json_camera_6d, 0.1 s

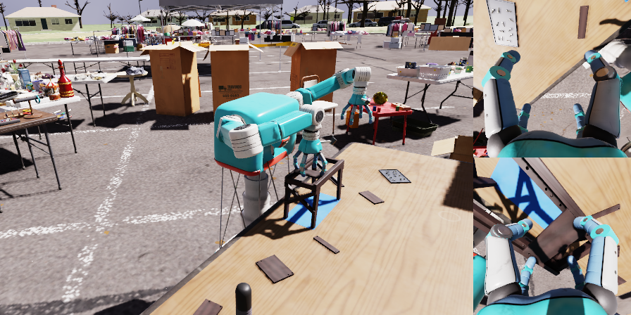R 276 46 1244, 4 93 37, -60 32 -73, 80, tips 0 -47 123, 50 0 123, 0 46 123, -50 0 123. L 577 -184 1583, 2 93 38, -60 31 -74, 120, tips 0 67 123, 67 0 123, 0 -66 123, -66 0 123. Base. Camera 722, -2 -93 -38
{"right": {"position": [0.276, 0.046, 1.244], "rotation": [0.798, 0.190, -0.571, -0.600, 0.322, -0.732], "gripper": 0.080, "thumb": [0.000, -0.047, 0.123], "index": [0.050, 0.000, 0.123], "middle": [0.000, 0.046, 0.123], "ring": [-0.050, 0.000, 0.123]}, "left": {"position": [0.577, -0.184, 1.583], "rotation": [0.800, 0.210, -0.563, -0.600, 0.312, -0.736], "gripper": 0.120, "thumb": [0.000, 0.067, 0.123], "index": [0.067, 0.000, 0.123], "middle": [0.000, -0.066, 0.123], "ring": [-0.066, 0.000, 0.123]}, "base": [0.000, 0.000, 0.000]}

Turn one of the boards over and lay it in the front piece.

{"right": {"position": [0.276, 0.047, 1.244], "rotation": [0.799, 0.209, -0.564, -0.601, 0.319, -0.733], "gripper": 0.080, "thumb": [0.000, -0.046, 0.124], "index": [0.010, 0.000, 0.112], "middle": [0.000, 0.047, 0.123], "ring": [-0.010, 0.000, 0.112]}, "left": {"position": [0.577, -0.184, 1.584], "rotation": [0.799, 0.210, -0.563, -0.600, 0.312, -0.736], "gripper": 0.120, "thumb": [0.000, 0.066, 0.123], "index": [0.067, 0.000, 0.123], "middle": [0.000, -0.066, 0.123], "ring": [-0.066, 0.000, 0.123]}, "base": [0.000, 0.000, 0.000]}
